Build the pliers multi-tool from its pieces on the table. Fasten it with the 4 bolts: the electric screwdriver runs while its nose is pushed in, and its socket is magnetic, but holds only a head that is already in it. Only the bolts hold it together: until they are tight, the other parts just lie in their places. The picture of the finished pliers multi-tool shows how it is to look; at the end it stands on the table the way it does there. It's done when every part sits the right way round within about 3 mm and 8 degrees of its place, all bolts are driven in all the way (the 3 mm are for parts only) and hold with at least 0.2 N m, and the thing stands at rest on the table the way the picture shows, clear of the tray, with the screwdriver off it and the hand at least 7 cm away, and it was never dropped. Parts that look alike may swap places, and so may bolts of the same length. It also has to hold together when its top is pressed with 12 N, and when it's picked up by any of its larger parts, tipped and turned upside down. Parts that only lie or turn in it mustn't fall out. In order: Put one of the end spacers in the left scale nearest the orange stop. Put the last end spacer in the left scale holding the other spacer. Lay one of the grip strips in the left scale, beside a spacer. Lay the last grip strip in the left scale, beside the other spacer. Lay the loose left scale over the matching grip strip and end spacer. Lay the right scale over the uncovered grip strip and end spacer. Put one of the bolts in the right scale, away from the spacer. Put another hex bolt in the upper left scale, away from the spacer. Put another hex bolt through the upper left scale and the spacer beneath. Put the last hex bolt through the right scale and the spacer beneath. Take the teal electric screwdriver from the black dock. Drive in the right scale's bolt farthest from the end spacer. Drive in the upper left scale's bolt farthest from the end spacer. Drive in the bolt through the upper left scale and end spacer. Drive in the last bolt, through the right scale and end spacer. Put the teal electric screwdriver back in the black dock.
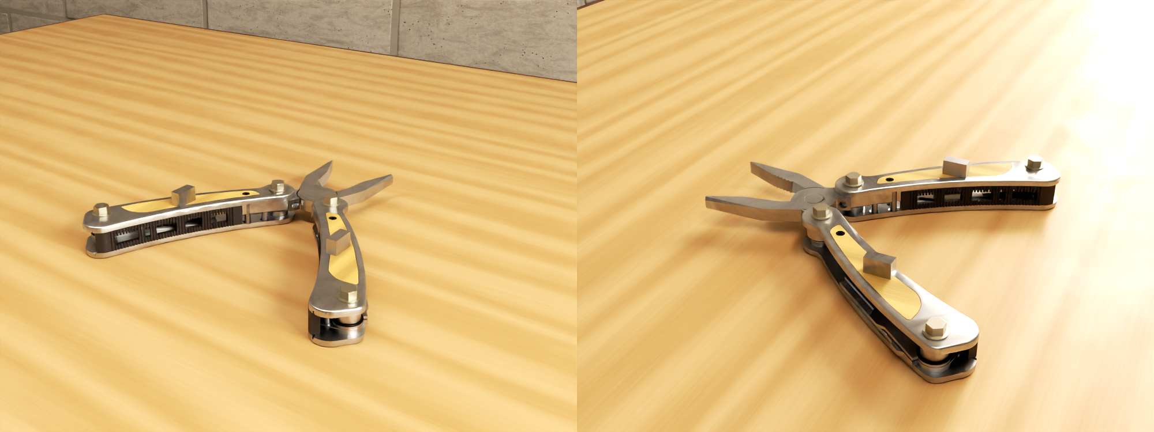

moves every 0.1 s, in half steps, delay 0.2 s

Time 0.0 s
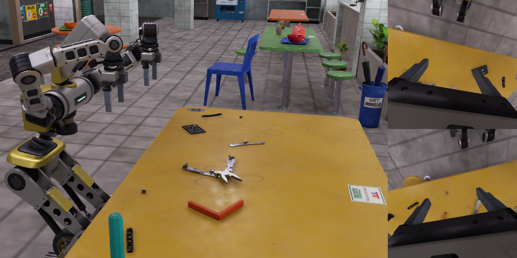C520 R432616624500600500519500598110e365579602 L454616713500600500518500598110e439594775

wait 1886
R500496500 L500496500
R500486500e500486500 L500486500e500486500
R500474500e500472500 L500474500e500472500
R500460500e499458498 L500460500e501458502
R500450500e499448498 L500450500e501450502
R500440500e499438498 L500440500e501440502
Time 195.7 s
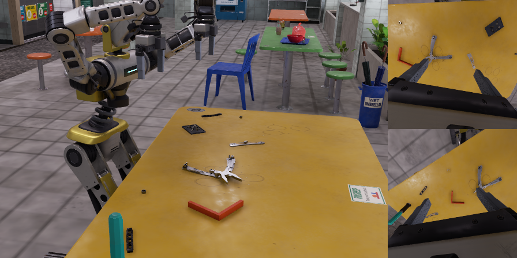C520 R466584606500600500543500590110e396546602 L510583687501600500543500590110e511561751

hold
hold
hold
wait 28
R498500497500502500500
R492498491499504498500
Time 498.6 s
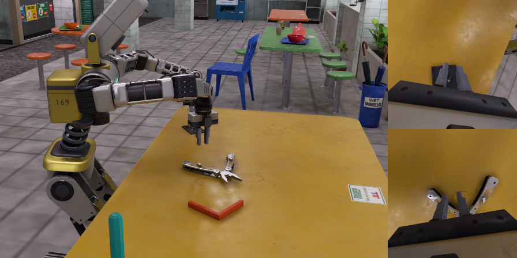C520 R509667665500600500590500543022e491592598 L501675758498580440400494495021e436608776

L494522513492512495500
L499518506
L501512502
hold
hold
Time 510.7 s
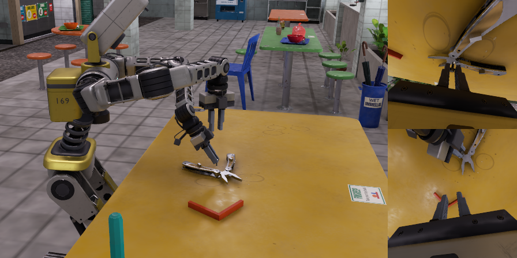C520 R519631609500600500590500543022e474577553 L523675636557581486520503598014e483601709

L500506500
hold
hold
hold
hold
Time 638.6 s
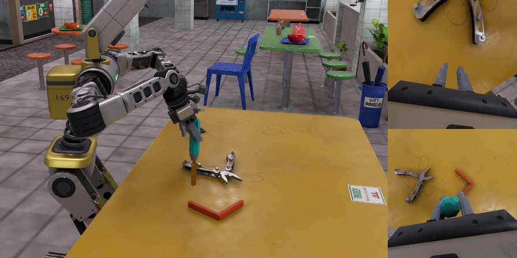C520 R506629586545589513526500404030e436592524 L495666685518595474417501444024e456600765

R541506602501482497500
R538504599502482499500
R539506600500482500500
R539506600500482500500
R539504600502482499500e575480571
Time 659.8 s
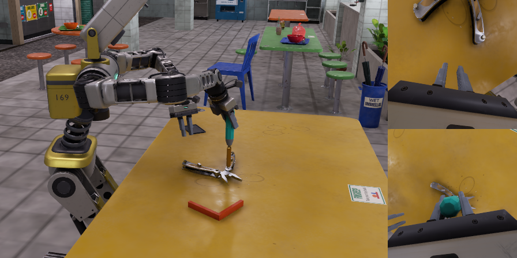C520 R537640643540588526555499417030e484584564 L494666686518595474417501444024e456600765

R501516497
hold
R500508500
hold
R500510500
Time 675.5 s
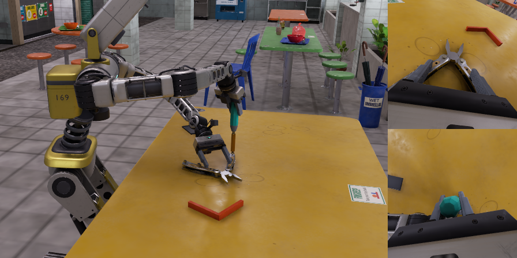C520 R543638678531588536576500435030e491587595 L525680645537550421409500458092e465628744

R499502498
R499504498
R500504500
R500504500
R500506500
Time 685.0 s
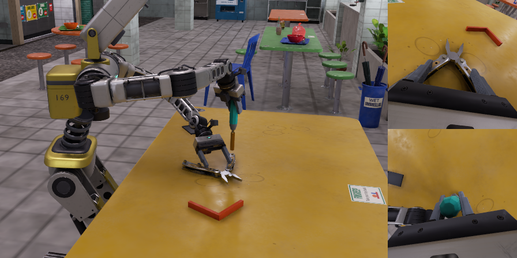C520 R541630670529588538579500439030e490584586 L525680646537550421409500458092e465628744

R473412404500480500500
R470418408500480500500
R469428418500480500500
R469436428500478500500
R470444436498478501500
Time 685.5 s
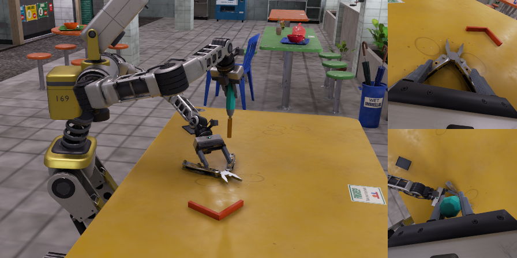C520 R534609646523588542588500453030e482577564 L525680645537550421409500458092e466628744

R468450442498478501500
R468458449500480500500
R466468457500480500500
R466476465500480500500
R466482472500480500500
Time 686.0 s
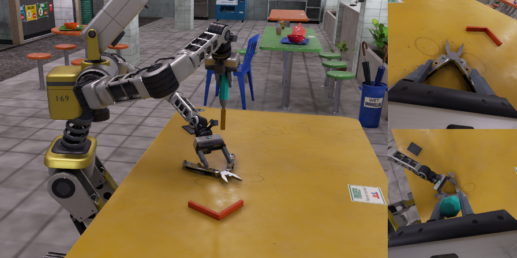C520 R526597631514588545596500470030e476576554 L525680645537550421409500458092e466628744

R464492480500480500500
R465500489501480502500
R463508497499480503500
R464516503498480501500
R463524512500478500500e495508489
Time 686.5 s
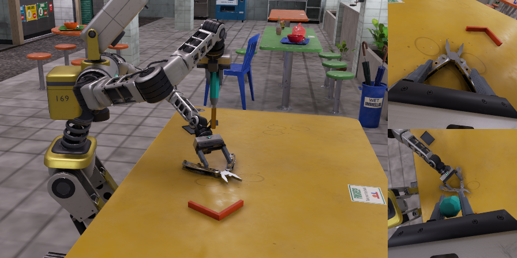C520 R516595626505588547599500489030e473578549 L525680645537550421409500458092e466628744

R464532518500480500500
R463540528500480500500
R461548536500480500500
R461554543500480500500
R463562549500480500500
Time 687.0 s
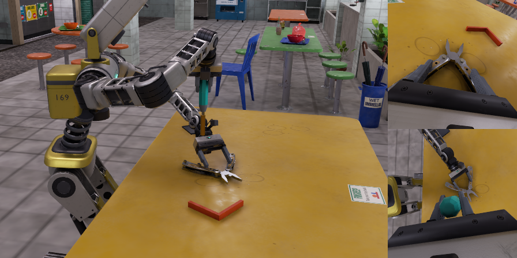C520 R506605632496588547600500508030e473582548 L525680645537550421409500458092e465628744

R461570558500480500500
R461578565500480500500
R463580566500480500500e531524537
R467578561500484500500
R474566549500488500500
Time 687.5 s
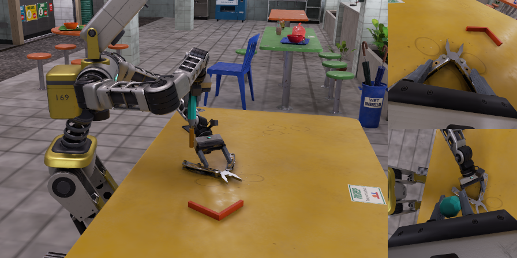C520 R496625648488588546597500526030e480588555 L525680645537550421409500458092e465628744

R482550532501492502500
R492532517
R499520506
R501508502
R500502500
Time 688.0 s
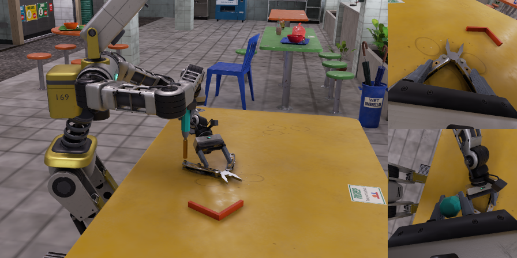C520 R491637656484588545595500532030e483594561 L525680645537550421409500458092e465628744

hold
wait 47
R502500499
R502502499
R500504500
R500504500
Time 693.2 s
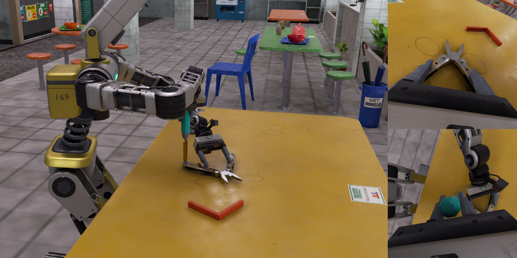C520 R491638656485588545595500532030e483594561 L525680645537550421409500458092e465628744

R500504500
R500504500
R500506500
R499508498
R499510498
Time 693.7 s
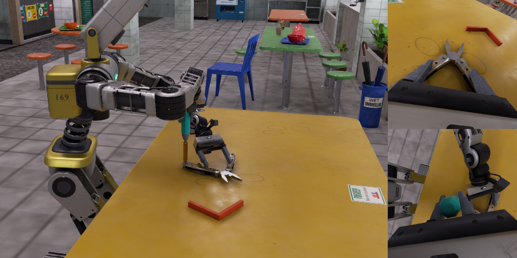C520 R491639656485588545595500532030e483595561 L525680646537550421409500458092e465628744

R499512498
R500512500
R500514500
R500514500
R500516500
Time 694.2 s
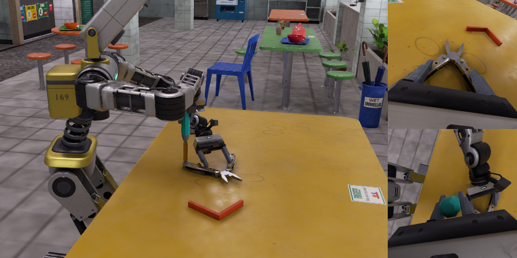C520 R491640656485588545595500532030e483595561 L525680645537550421409500458092e465628744

hold
R500516500
hold
R500516500
R500516500
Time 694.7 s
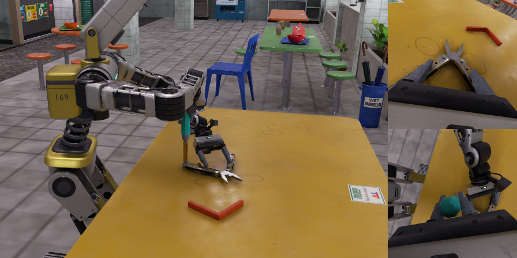C520 R491640656485588545595500532030e483595561 L525680645537550421409500458092e465628744

hold
R500516500
R500516500
R500516500
R500516500
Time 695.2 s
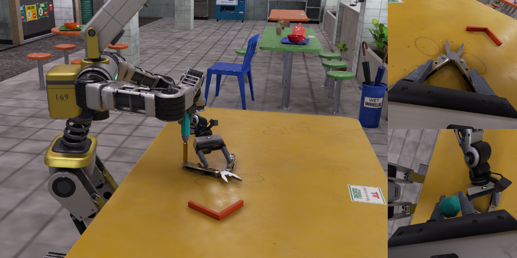C520 R491640656485588545595500532030e483595561 L525680645537550421409500458092e465628744

hold
R500516500
R500516500
R500516500
R500516500
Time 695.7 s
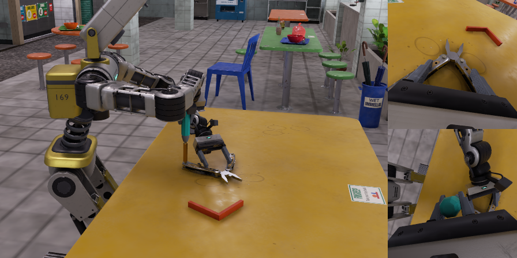C520 R491641656485588545595500532030e483596561 L525680645537550421409500458092e465628744

R500518500
hold
hold
hold
hold
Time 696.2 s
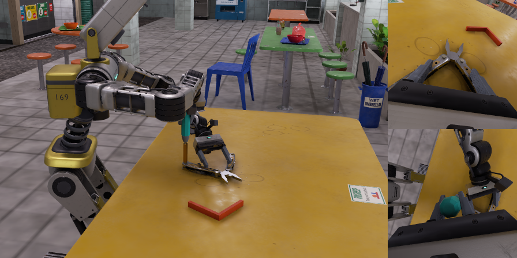C520 R491641656485588545595500532030e483596561 L525680645537550421409500458092e465628744

R500518500
hold
hold
hold
R500518500
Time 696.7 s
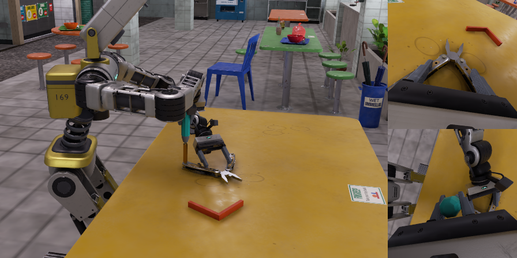C520 R491641656485588545595500532030e483596561 L525680645537550421409500458092e465628744

hold
hold
hold
R500510500
hold
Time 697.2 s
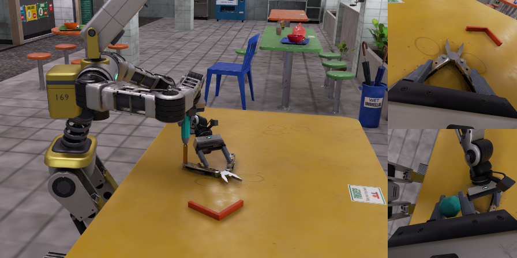C520 R491643656484588545594500533030e483597561 L525680645537550421409500458092e465628744

hold
hold
hold
R500510500
hold
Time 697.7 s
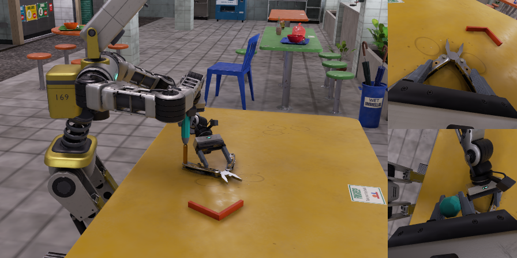C520 R491643656485588545595500532030e483596561 L525680646537550421409500458092e465628744

hold
hold
R500512500
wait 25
R499508498
R499502498
R499494498
R499488498
R497480492500502500500e496484493
R497466483500506500500
R493462459498512501500
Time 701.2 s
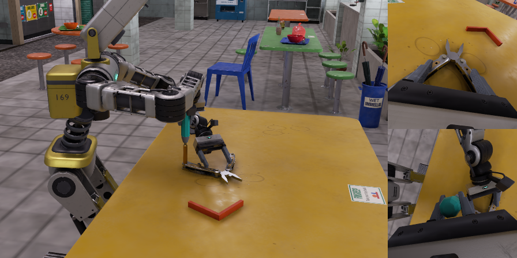C520 R491640655485588546595499532030e483595560 L525680646537550421409500458092e465628744

R491464440498520501500
R488472418500526500500 L498498501
R487480404500530500500 L497488502501500502497
R484486399500532500500 L494470509503500501500
R483488397500534500500 L488456519507500503491
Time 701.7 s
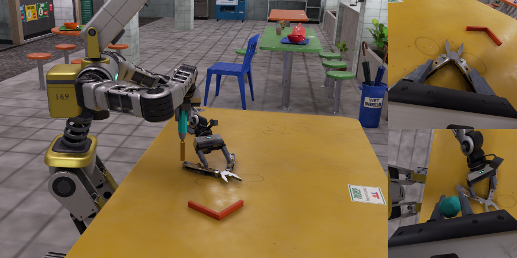C520 R489632638494588547599500513030e470592543 L525679646536550422409499458089e465627744

R482486396500534500500 L471454537513500506500
R483484395498534501500 L454460555520500509487
R483486397498534501500 L441470572526500512500
R484488396500534500500 L434480584530500514487
R483488395500532500500e378520475 L429486590533502515500e461448555
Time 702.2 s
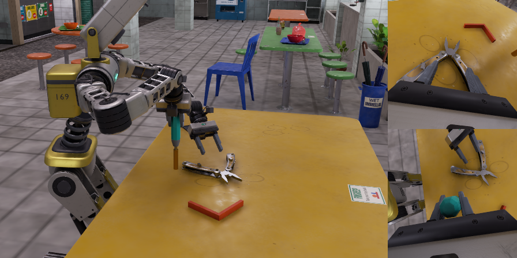C520 R484629610509588547598500481030e441593525 L516669657533563430410500457067e462614756

R485488394498532501500 L426490589534502516490
R485488394499534503500e394524496 L432492583531500516500
R485486394500534500500 L443490574526500515496
R485488394500534500500e408524511 L458494553518502510500e470474524
R484488392500532500500 L474496533511502507500
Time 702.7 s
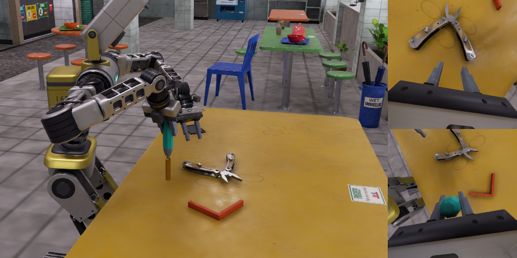C520 R480626582523588542588500452030e410599522 L498665680524583450410500457040e450604768

R484488392500532500500 L486500516
R484488392498534501500e441516518
R482488393498534501500
R482488393500534500500 L500502500
R481488391500534500500
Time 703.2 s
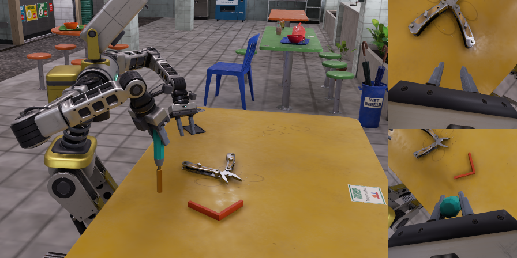C520 R476623554534588533569500428030e392603526 L495665684521586454409500458040e448600770

R482486393498534501500e476506510
R481486394498534501500 L500500500502500499500
R481486391500534500500
R481486391500534500500e494496501
R481486391498534501500
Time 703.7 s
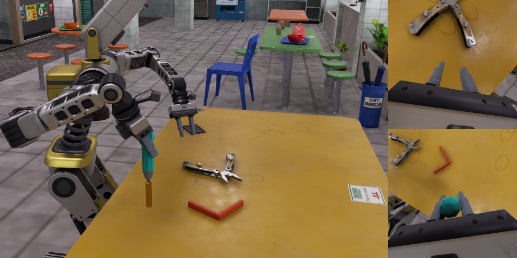C520 R471620522543588520541501409030e385603529 L495665684521587455409500458040e448600770

R481486391498534501500
R481484391499534498500e513490494
R482486393499534498500 Le500500500
R482486393498534501500
R482486393498534501500
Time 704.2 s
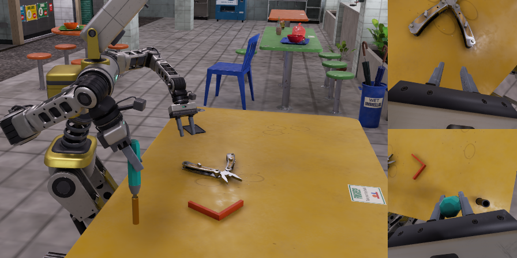C520 R466616496547588507514501401030e387602528 L495665684522586455409500458040e448600770

R483484395497532499500
R484492404500530500500
R488498418500526500500
R493506443498518501500
R496512467497510499500
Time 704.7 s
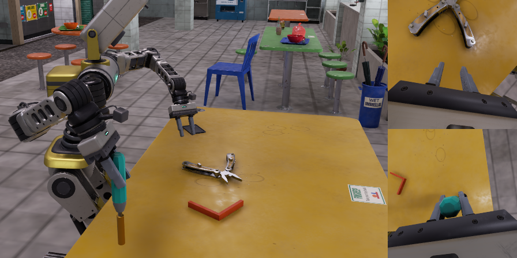C520 R462615470547588494486501401030e395597525 L495665684521587455409500458040e448601770

R500514486
R501510494500502500500
hold
R501500502
hold
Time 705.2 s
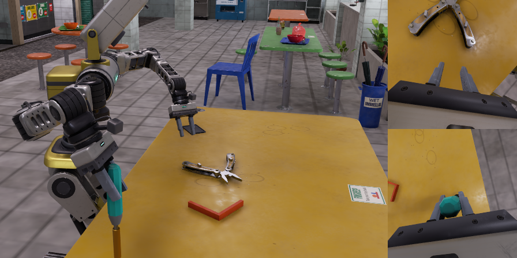C520 R461618465546588491481500402030e397597524 L495665684521587455409500458040e448601770

hold
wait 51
R498504501
R498510501
R497522499
R498532501
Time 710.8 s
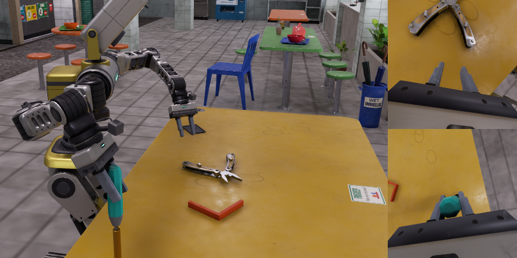C520 R461619465546588491481500402030e396597524 L495665684521587455409500458040e448601770

R498542501
R498550501
R498556501e489522505
R498558501
R498558501
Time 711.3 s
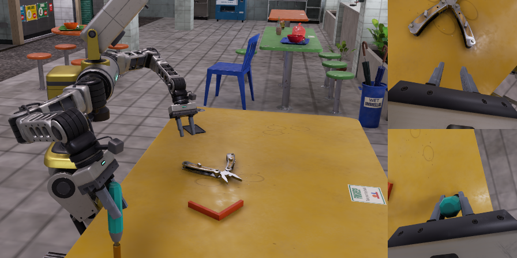C520 R461631465546588491481500402030e393601526 L495665684521587455409500458040e448601770

R498554501
R498544501
R500534500
R500522500
R500512500
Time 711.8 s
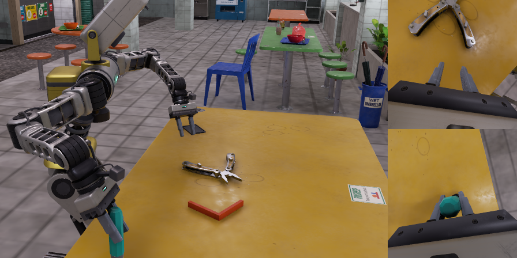C520 R461646465546588491481500402030e391604526 L495665684521587455409500458040e448602770

hold
hold
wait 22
R498498501500500500526
R498500501
hold
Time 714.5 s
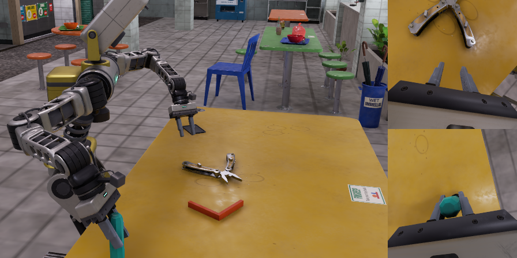C520 R461647465546588491481500402051e391604527 L495665684521587455409500458040e448602770

hold
hold
R500494500
R500486500
R500472500
R500456500
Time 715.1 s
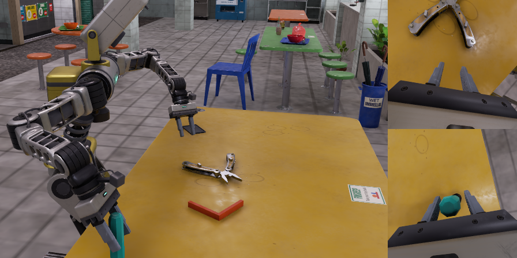C520 R461646465546588491481500402056e391604527 L495665684521587455409500458040e448602770

R500440500
R500428500
R500428500
R500436500e516488495
R500452500
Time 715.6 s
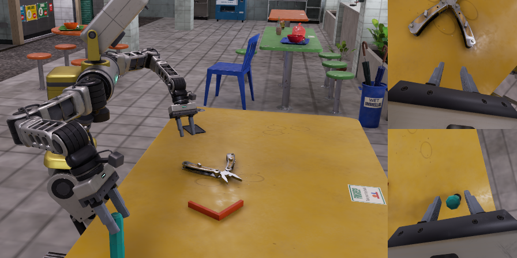C520 R461631465546588491481500402056e392599526 L495665684521587455409500458040e448602770

R502468499
R500484500
hold
hold
R500500500
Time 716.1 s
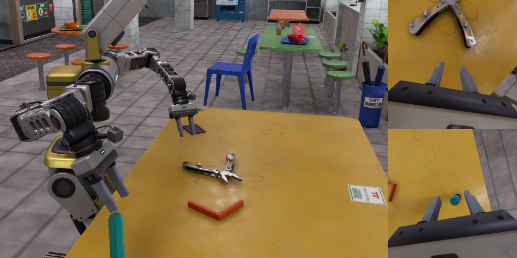C520 R461622465546588491481500402056e395598525 L495665684521587455409500458040e448601770

hold
hold
hold
hold
hold
